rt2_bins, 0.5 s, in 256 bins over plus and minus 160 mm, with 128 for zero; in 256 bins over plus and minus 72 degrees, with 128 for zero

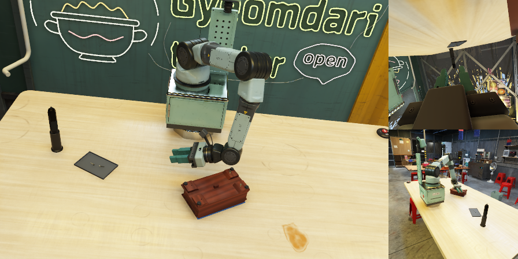R 344 -68 878, -14 -94 -32, 99 -15 0, 30. Camera 1511 -35 1917, -79 2 -61, -4 99 9

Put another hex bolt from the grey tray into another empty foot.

0 121 39 116 136 127 109 173
